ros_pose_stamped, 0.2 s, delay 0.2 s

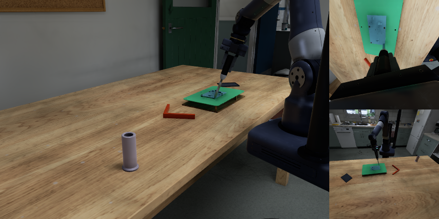R 493 -76 178, 18 25 -95, -76 -58 -29, 28. Base. Camera -385 862 417, 78 -53 -33, -57 -82 -1
pose: {position: {x: 0.4933, y: -0.0758, z: 0.1779}, orientation: {x: -0.888, y: 0.433, z: -0.025, w: 0.153}}
gripper: {position: 0.0277}
base: {forward: 0.0000, left: 0.0000, turn_left: 0.000}

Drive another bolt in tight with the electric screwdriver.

pose: {position: {x: 0.4923, y: -0.0772, z: 0.1774}, orientation: {x: -0.888, y: 0.433, z: -0.026, w: 0.153}}
gripper: {position: 0.0000}
base: {forward: -0.0001, left: 0.0001, turn_left: 0.000}
